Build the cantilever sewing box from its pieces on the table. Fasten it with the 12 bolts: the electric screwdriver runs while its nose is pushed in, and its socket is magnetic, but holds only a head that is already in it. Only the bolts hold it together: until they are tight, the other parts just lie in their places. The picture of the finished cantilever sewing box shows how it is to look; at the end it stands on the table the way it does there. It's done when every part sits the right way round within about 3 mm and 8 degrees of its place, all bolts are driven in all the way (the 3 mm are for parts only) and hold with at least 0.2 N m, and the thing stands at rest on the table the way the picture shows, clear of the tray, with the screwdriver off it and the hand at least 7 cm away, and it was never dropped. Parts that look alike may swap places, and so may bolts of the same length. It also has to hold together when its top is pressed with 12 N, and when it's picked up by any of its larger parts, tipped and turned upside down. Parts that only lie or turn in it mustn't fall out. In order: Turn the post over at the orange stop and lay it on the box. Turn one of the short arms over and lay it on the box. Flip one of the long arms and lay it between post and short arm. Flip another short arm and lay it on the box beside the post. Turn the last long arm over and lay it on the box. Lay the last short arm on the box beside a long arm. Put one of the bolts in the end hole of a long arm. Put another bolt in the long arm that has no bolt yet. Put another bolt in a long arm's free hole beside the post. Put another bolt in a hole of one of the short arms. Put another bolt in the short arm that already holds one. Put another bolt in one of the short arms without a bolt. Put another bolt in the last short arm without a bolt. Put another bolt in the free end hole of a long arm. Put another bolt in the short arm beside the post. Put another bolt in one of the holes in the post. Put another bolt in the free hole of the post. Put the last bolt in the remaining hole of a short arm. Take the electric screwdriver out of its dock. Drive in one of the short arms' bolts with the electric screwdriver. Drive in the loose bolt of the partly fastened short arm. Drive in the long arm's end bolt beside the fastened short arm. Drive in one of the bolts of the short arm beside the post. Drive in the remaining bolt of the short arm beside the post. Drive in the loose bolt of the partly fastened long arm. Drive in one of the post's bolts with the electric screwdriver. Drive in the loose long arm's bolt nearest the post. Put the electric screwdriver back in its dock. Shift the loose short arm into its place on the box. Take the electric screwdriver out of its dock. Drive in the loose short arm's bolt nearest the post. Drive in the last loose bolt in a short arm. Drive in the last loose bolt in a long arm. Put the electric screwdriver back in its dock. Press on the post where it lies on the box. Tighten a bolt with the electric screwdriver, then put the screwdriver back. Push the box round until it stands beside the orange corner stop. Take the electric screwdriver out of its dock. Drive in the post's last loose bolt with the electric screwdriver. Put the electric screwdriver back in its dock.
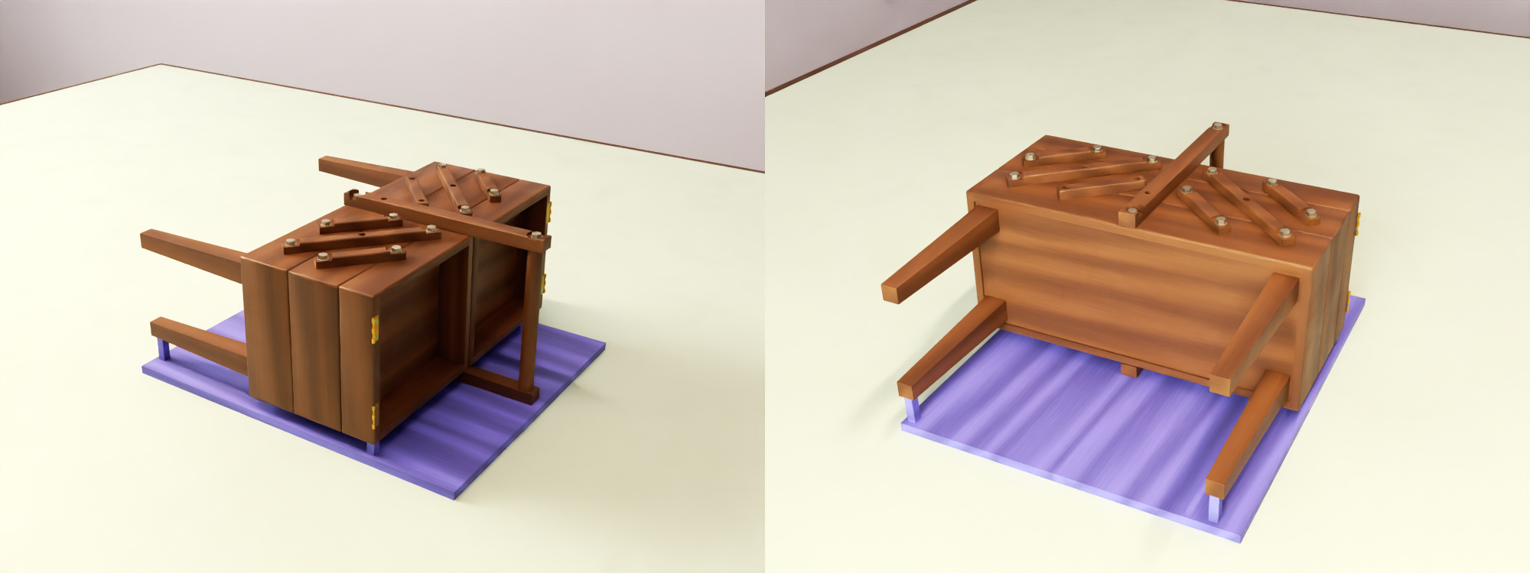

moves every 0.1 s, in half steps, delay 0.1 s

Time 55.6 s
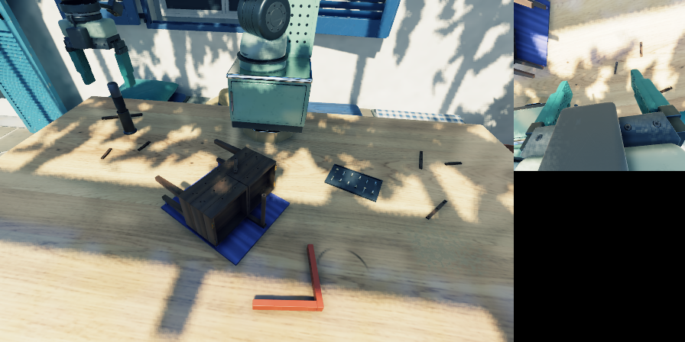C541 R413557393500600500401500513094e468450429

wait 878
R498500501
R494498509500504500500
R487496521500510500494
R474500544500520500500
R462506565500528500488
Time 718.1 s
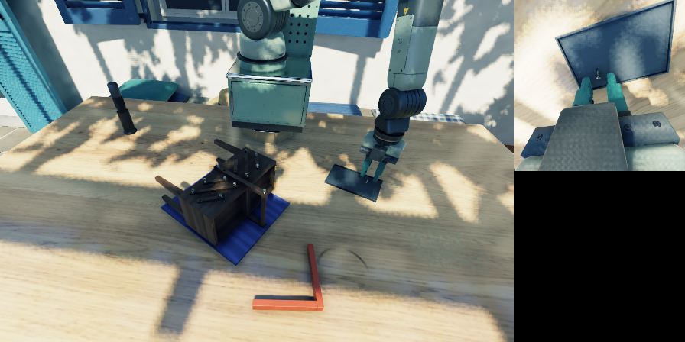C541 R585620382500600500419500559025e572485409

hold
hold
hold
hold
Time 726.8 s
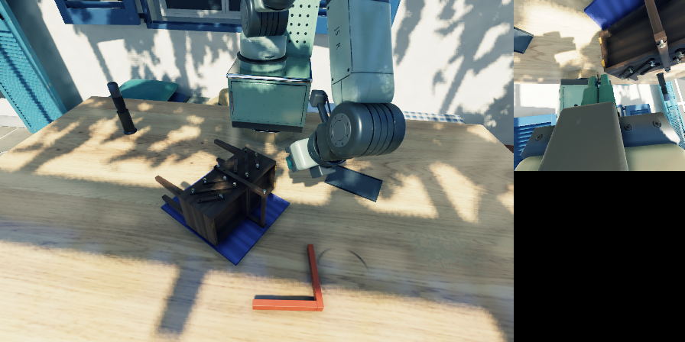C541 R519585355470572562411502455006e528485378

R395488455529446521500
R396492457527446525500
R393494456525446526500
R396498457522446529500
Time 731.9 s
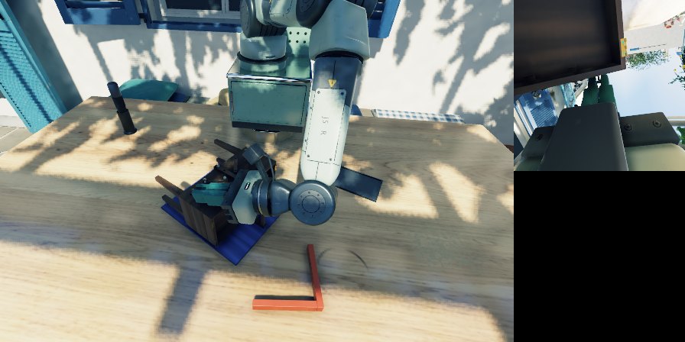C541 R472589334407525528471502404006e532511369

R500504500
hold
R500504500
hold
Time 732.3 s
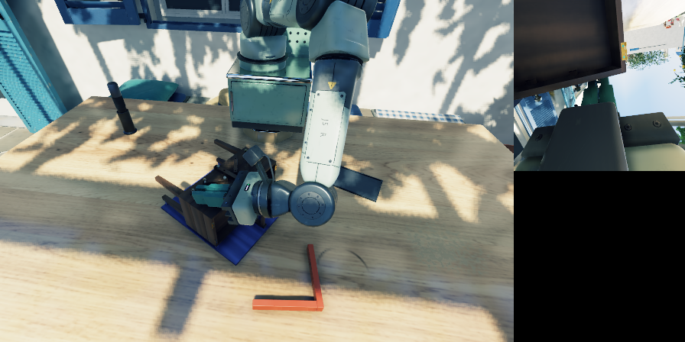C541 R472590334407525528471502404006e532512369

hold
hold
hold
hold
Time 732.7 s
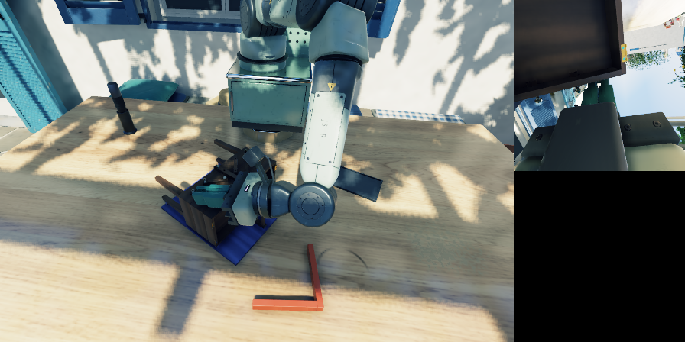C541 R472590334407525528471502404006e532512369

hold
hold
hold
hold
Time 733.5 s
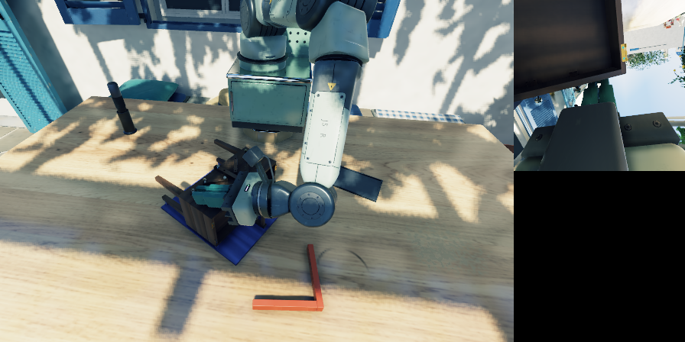C541 R472590334407525528471502404006e532512369

hold
hold
hold
hold
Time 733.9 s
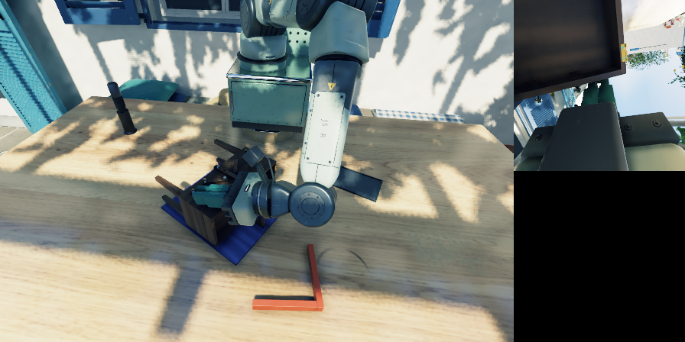C541 R472590334407525528471502404006e532512369

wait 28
R500500500500500500514
R500500500500500500504
hold
R500498500
R500496500
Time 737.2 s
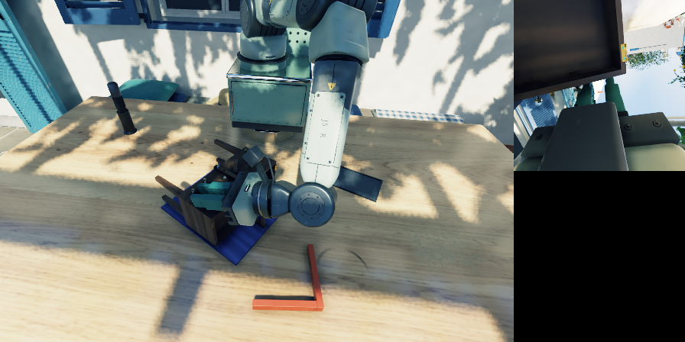C541 R472590334407525528471502404016e532512369

R500490500
R498486501
R496482505499502496500
R491482511496506491504
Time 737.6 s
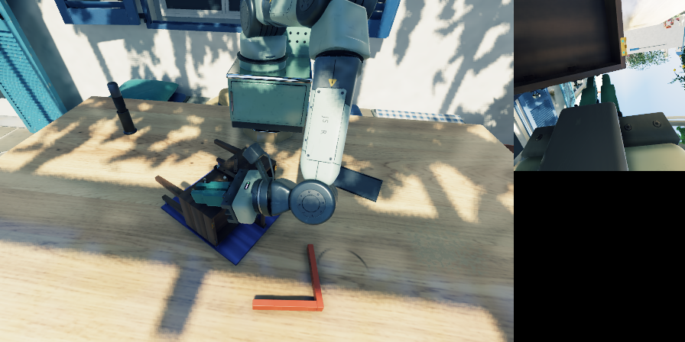C541 R471588334407525528471502404010e532511369

R477476527492512477500
R464470546485518464507
R453466559480522456500
R448472566478524452504
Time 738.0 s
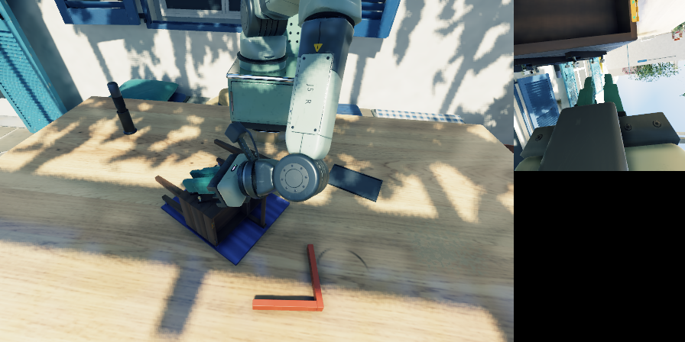C541 R467584340415540533465502406017e526497372

R442476571475526449500
R443480572472528451503
R443482572473528456500
R442482575472528459504
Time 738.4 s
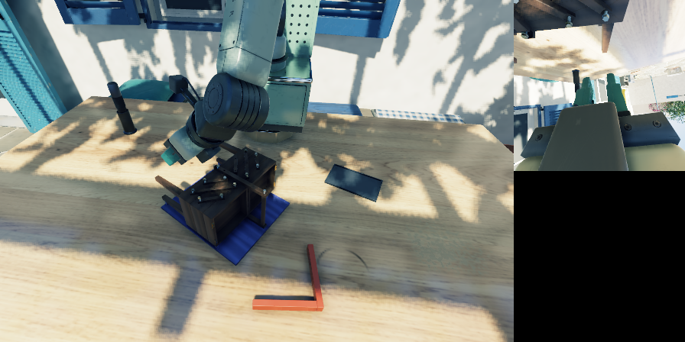C541 R455579354441572536449501414024e506473382

R439484577470528462500
R439486577469530465504
R437488579470530470500
R439488577472528473503
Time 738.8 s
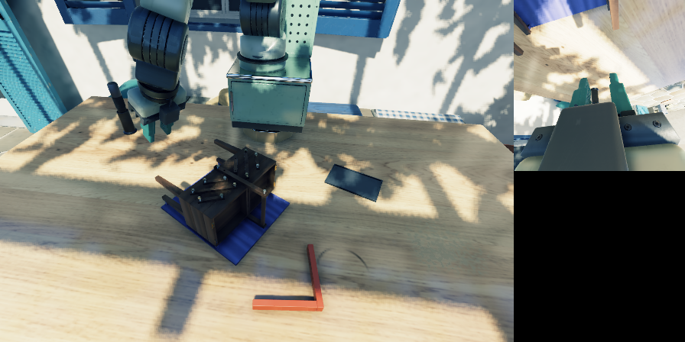C541 R443575370470591528433500426032e487459399

R437488579473528477500
R437488579474528479504
R437490581477528484500
R437492579479528487504
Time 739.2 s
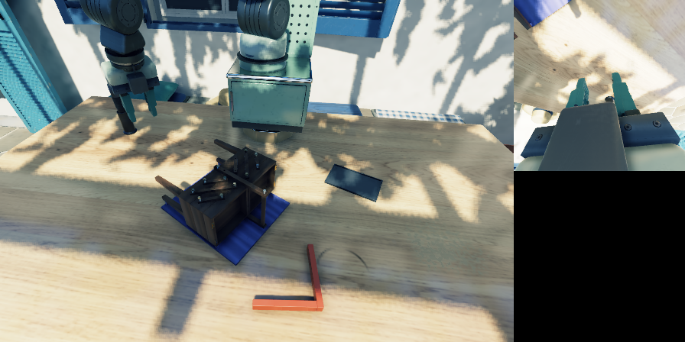C541 R430573386490599513419500441039e473453416

R437494581484530491500
R437494581488530493504
R436494584492530496500
R433494586496530498504
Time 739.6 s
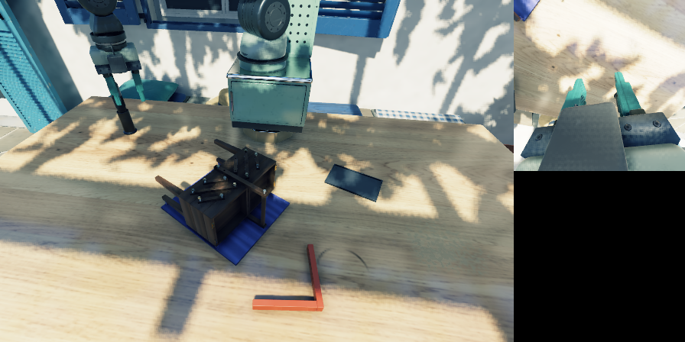C541 R417571402499600502409500459047e464452429

R435496585500530500500
R435498585500530500504
R433502586500532500500
R433504584500530500504
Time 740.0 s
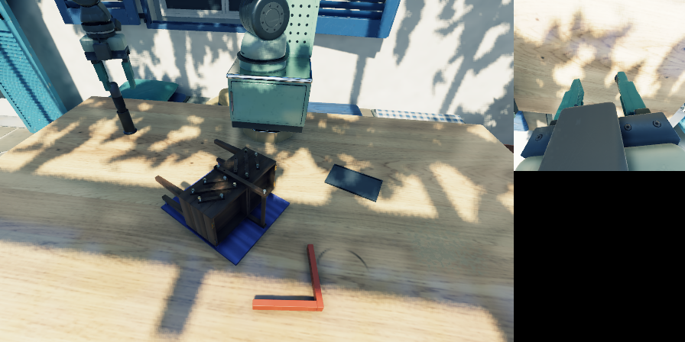C541 R403570420500600500402500480055e458453437

R432508585501530502500
R436512580501528502500
R443518572501526502500
R456522556500522500503
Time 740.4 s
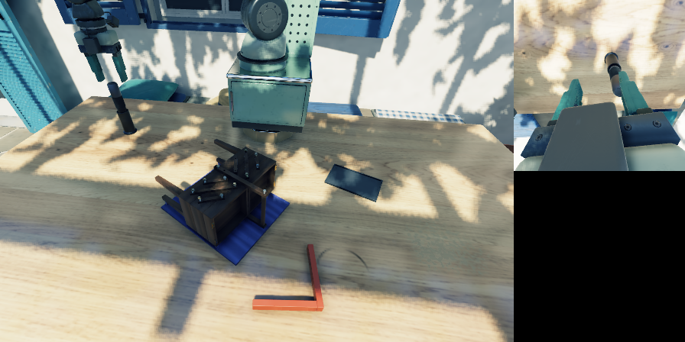C541 R389572438500600500400500501059e449458442

R472522538500514500500
R484520523500508500500
R493510507
R497504502
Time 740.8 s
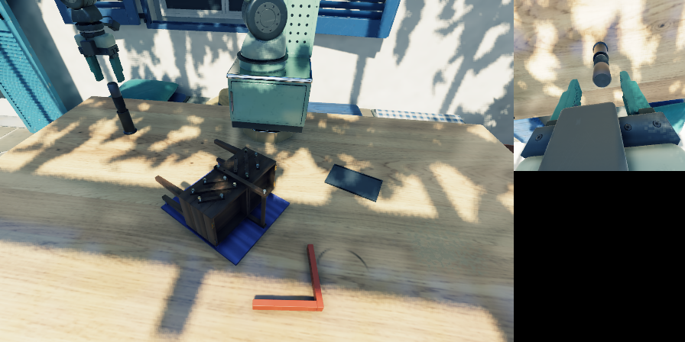C541 R382576446500600500401500512062e443463445

hold
hold
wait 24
R500500500500500500503
R500508500
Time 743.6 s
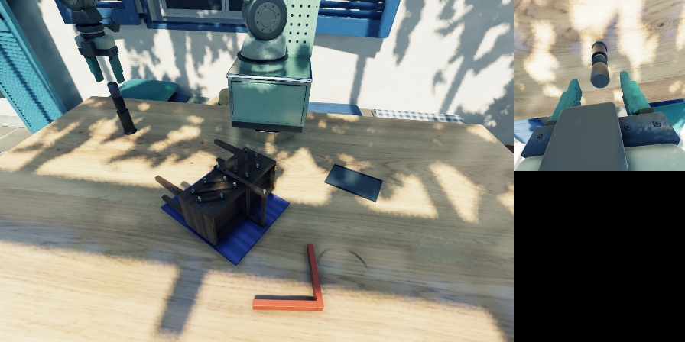C541 R382577446500600500401500513062e443463445

R500518500500500500492
R501536502e482518491
R501552502500500500482
R501564502
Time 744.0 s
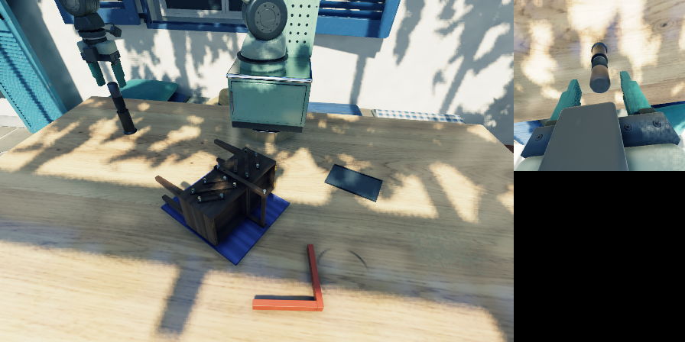C541 R382582447500600500401500513056e441465445

R500564500500500500496
R500554500
R499540498
R498526501
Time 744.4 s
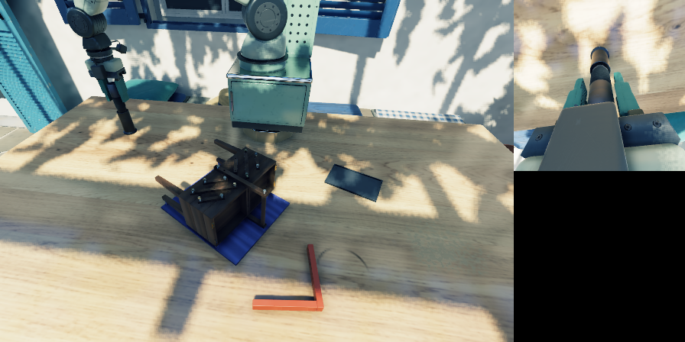C541 R382594447500600500401500512044e435472444

R500514500
R500504500
hold
R500500500500500500460
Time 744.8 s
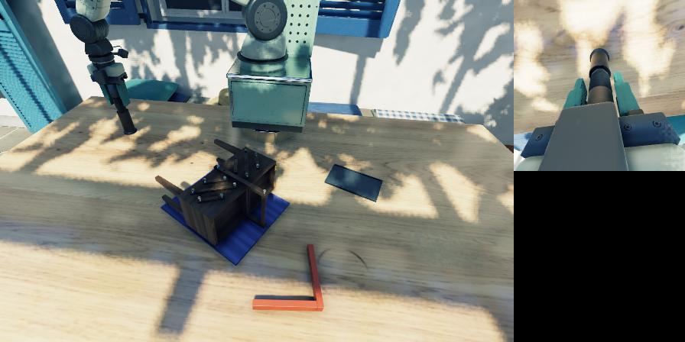C541 R382597446500600500401500512044e433474444

R501500502500500500460
R501500502500500500460
R501500502500500500490
R501500502500500500490
R501500502500500500490
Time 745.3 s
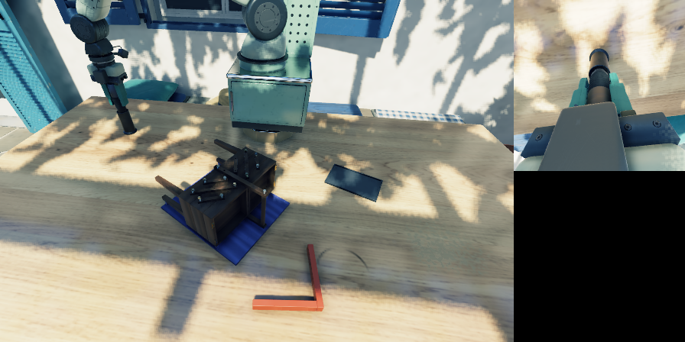C541 R382597447499600500401500512032e433474444

hold
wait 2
R501500502502500499500
hold
hold
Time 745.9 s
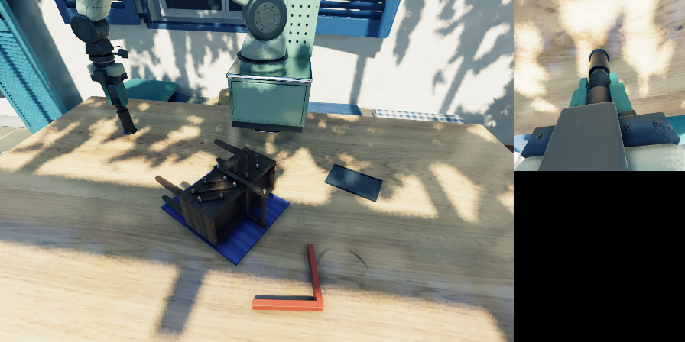C541 R382597447499600499401499512032e433474444

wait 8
R501496502
R501484502
R500466500
R499444498
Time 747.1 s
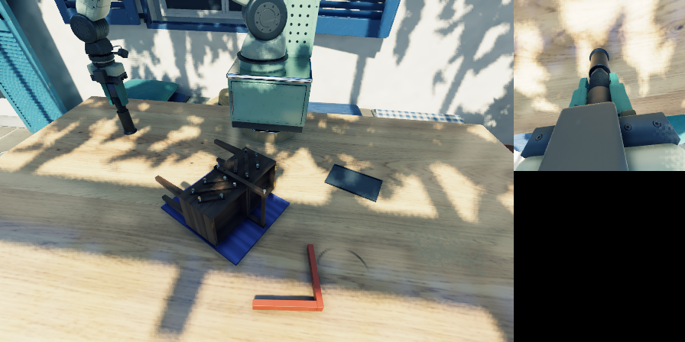C541 R382596447500600500401500512032e434473444

R499426498
R501414497
R503412493
R513416484500496500500
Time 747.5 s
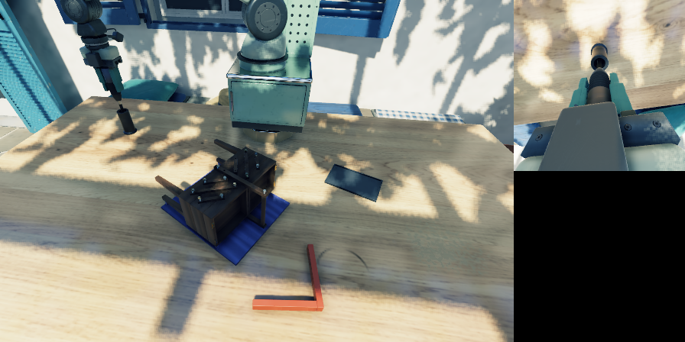C541 R382582446500600500401500512032e440466444

R529426468500492500500
R546442450500486500500
R559456434500482500500
R568466425500480500500
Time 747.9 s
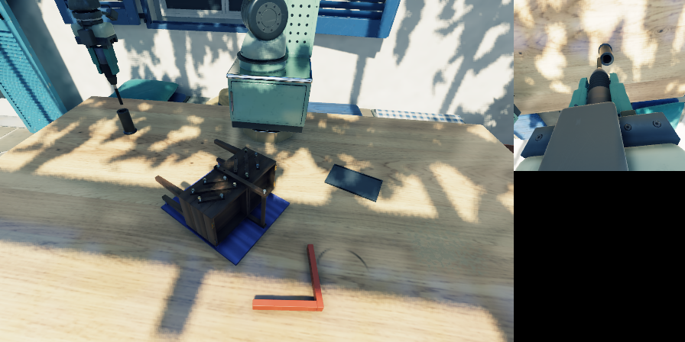C541 R388567440499600500400499507032e451456443

R573472422499478498500
R574476421499478498500
R571480423502478499500
R573482419502478499500
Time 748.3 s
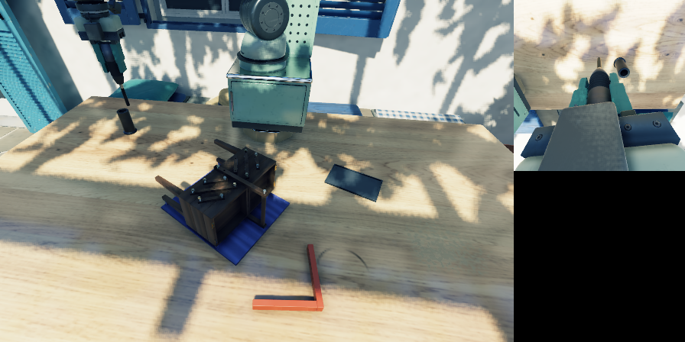C541 R402561425499600500400499492032e463449439

R573482419500478500500
R573482419500478500500
R570482421499478498500
R573484419499478498500
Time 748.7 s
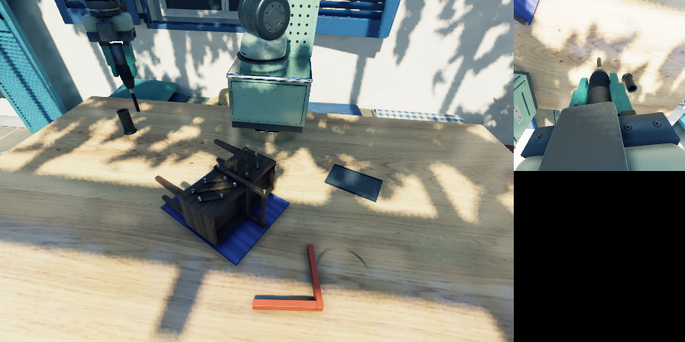C541 R417557408499600500403499477032e473446436

R573486419500478500500
R577488417500478500500
R575488418500478500500
R573488419499478498500
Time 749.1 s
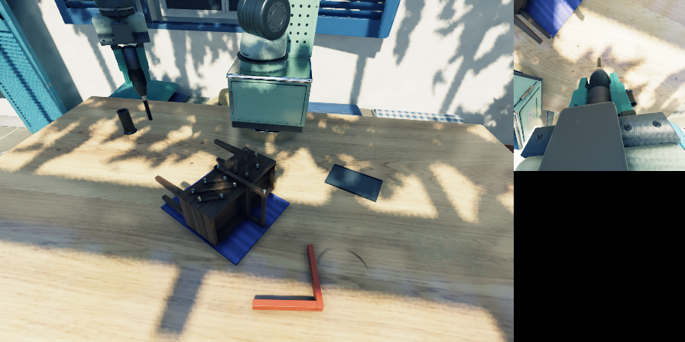C541 R433555392499600500408500461032e480444433

R573488419499478498500
R575490418499478498500
R573494419500478500500
R573496419500478500500
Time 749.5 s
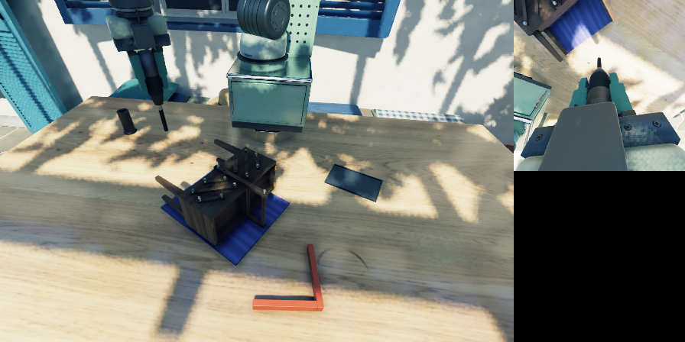C541 R448553375500600500415500447032e484444429

R573498419500478500500
R575498415500478500500
R572500417498478501500
R575504418497478499500
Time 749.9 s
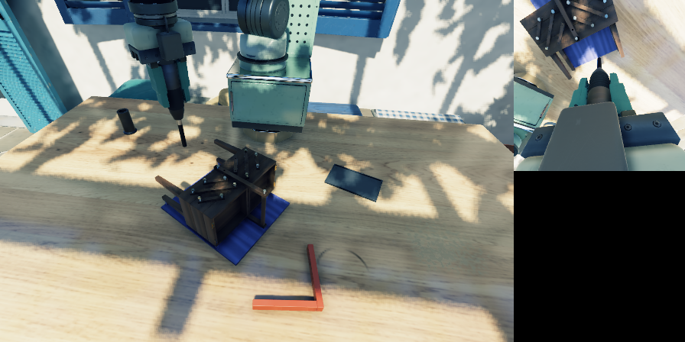C541 R463552358499600501424500435032e486447420

R571508423499480498500
R566514429500480500500
R557520438500482500500
R542522455500488500500
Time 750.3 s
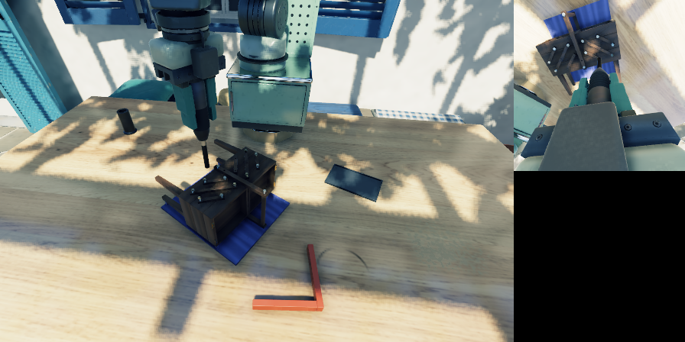C541 R478554342499600500435500424032e488451410

R525518473500492500500
R513512487
hold
hold
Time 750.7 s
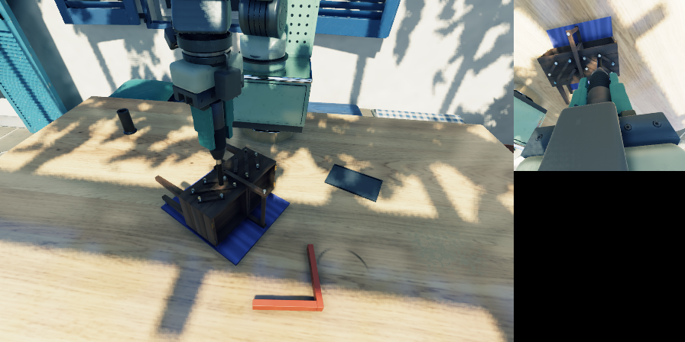C541 R485558336499600500440500420032e489455404

hold
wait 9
R500500500
hold
hold
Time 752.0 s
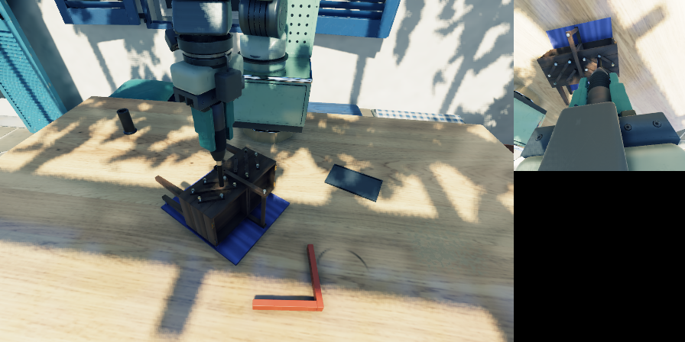C541 R485558336499600500440500420032e489455403

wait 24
R500504500
R498510501
R497520502
R496528505
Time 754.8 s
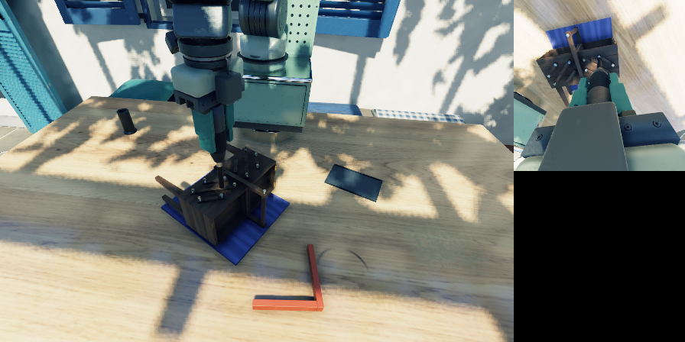C541 R485560336499600500440500420032e489456403

R496528505
R498518504
R500508500
R500506500
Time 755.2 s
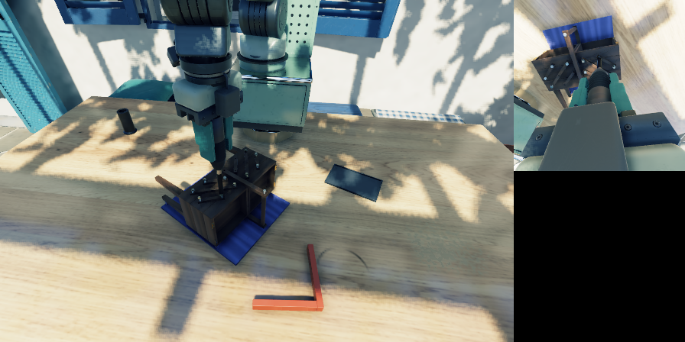C541 R484565336499600500440500420032e488457401

hold
R500502500
hold
hold
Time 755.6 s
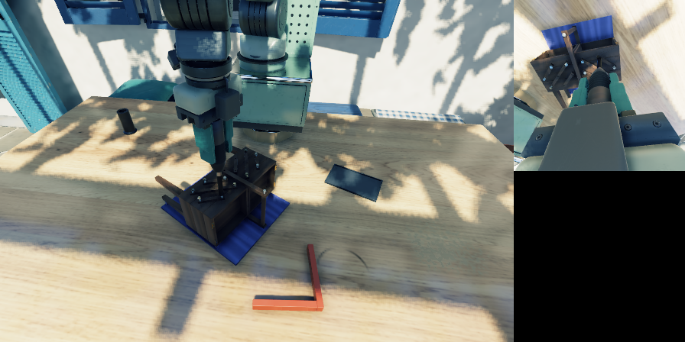C541 R484566336499600500440500420032e488458401

hold
hold
hold
hold
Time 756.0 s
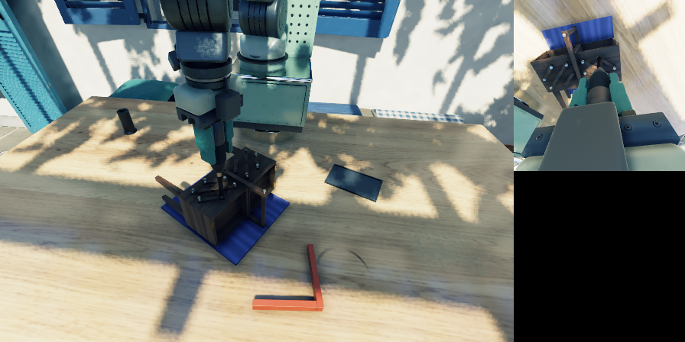C541 R484566336499600500440500420032e488458401

hold
hold
hold
hold
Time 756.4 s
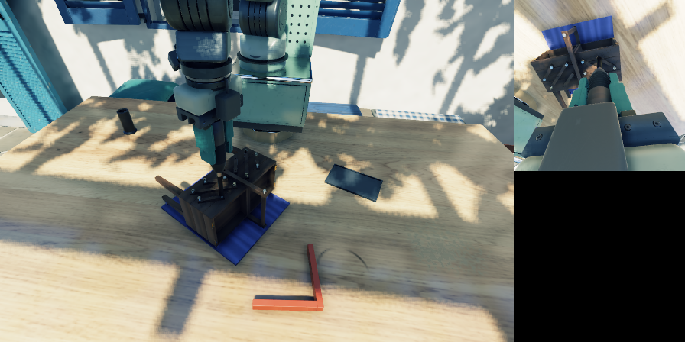C541 R484566336499600500440500420032e488458401

hold
hold
hold
hold
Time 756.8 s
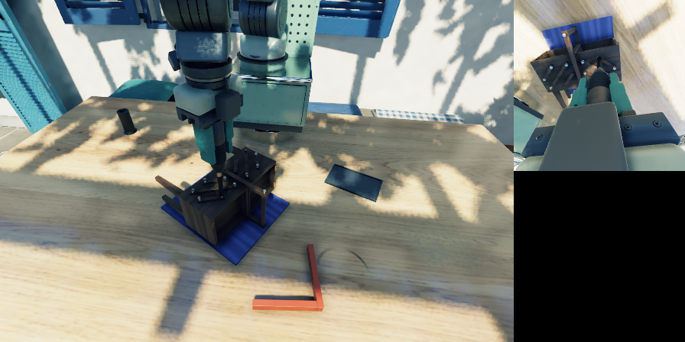C541 R484566336499600500440500420032e488458401

hold
hold
hold
hold
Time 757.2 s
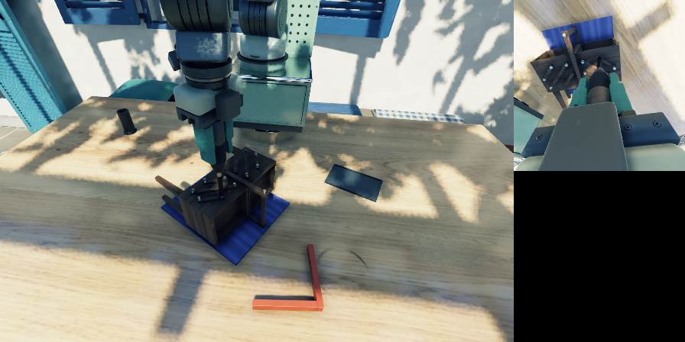C541 R484566336499600500440500420032e488458401

hold
hold
hold
hold
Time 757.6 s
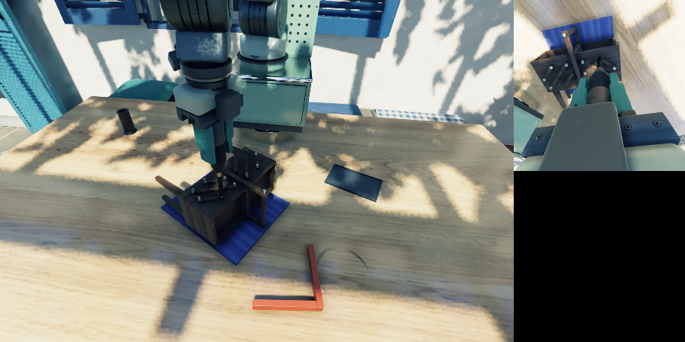C541 R484566336499600500440500420032e488458401

hold
hold
hold
hold
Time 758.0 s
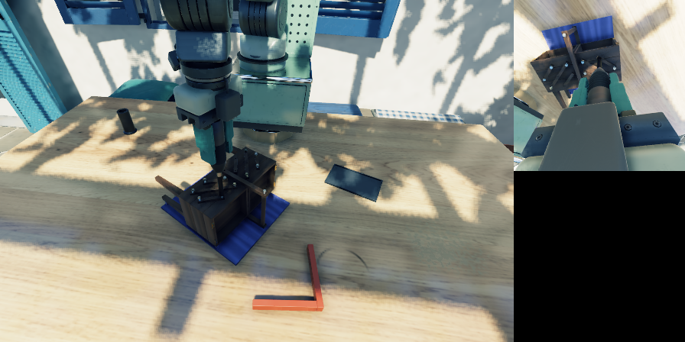C541 R484566336499600500440500420032e488458401

hold
R500502500
R500508500
R500512500
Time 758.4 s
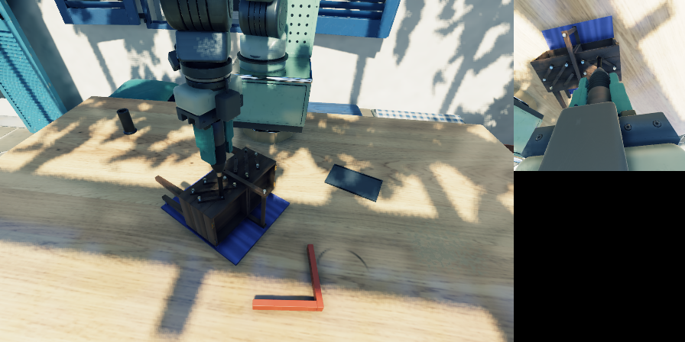C541 R484566336499600500440500420032e488458400

R500514500
hold
hold
hold
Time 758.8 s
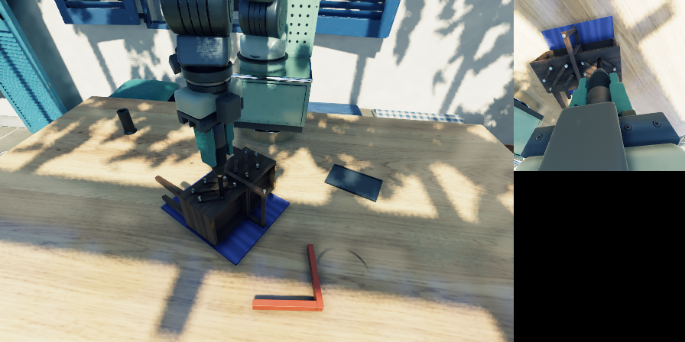C541 R484567336500600501440500420032e488458400

hold
R498510501
hold
hold
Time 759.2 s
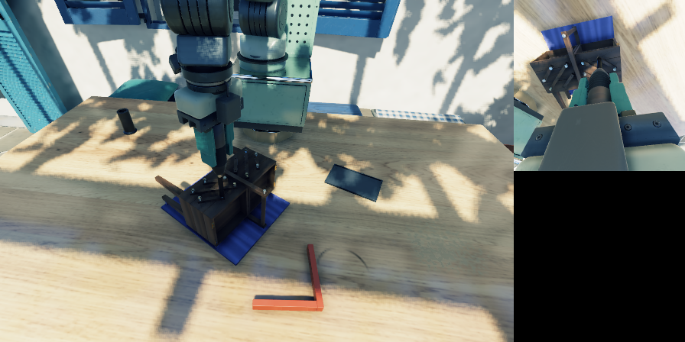C541 R484567336500600501440500420032e488458400

R500508500498500501500
hold
hold
hold
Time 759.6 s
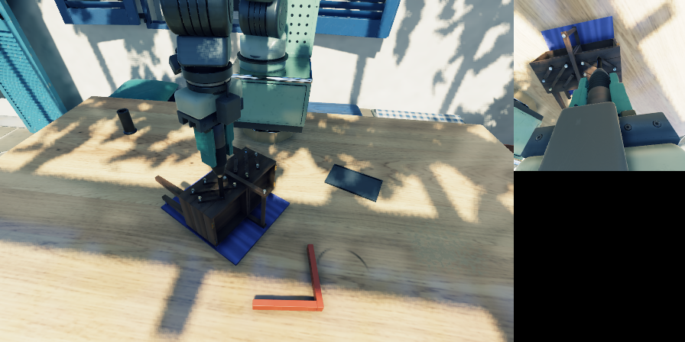C541 R484567336500600500440500420032e488458400

R498508501
hold
hold
R500508500
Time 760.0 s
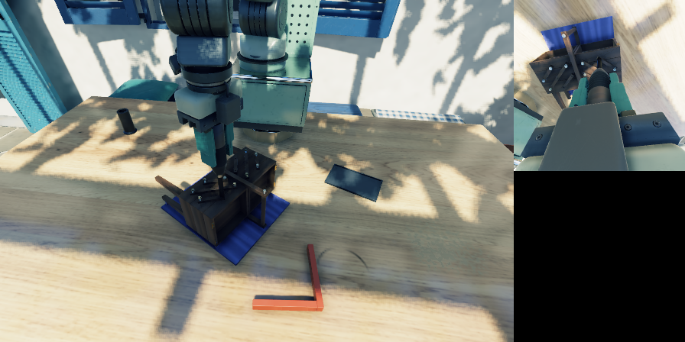C541 R484568336500600500440500420032e488458400

hold
hold
hold
R500510500
